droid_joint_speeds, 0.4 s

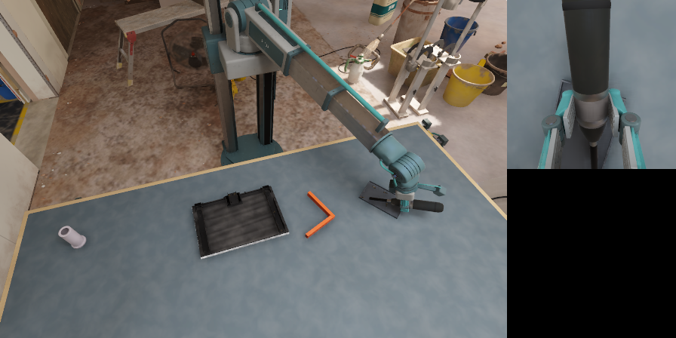R joints -19 79 184 184 20 -69 142, 836 345 57, 7 37 -93, 79 -59 -17, 34. Torso joints 690. Base. Camera 1177 -277 909, -59 14 -79, 27 96 -3

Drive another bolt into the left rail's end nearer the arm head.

[-0.10, -0.01, -0.032, -0.032, -0.41, 0.29, 0.26, 1.00, 0.000, 0.000, 0.000, 0.000]
